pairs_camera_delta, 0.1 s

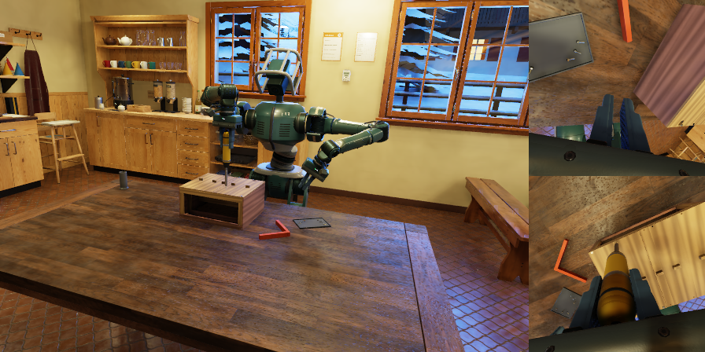R -151 -125 1361, -4 96 27, -86 -17 48, 31. L 169 45 1490, -51 76 42, -84 -54 -5, 10. Base. Camera 1369, 5 -96 -27

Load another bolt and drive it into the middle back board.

R: position x=+0 y=-1 z=+0 grip=-31 | L: position x=+20 y=+20 z=+6 rotation rx=+7.9 ry=-16.9 rz=-12.6 | base forward=+0 left=+0 turn_left=+0.0
